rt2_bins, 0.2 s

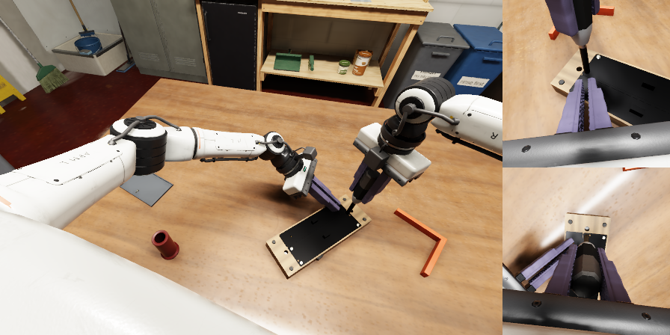R 527 -103 139, 0 0 -100, -64 -77 0, 30. L 532 -63 44, 0 -80 -61, -100 0 0, 7. Base. Head 23 50. Camera 139 30 599, 59 25 -77, 39 -92 0

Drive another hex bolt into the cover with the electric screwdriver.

0 128 128 128 128 128 128 215 128 128 128 128 128 128 238 128 128 128 128 128
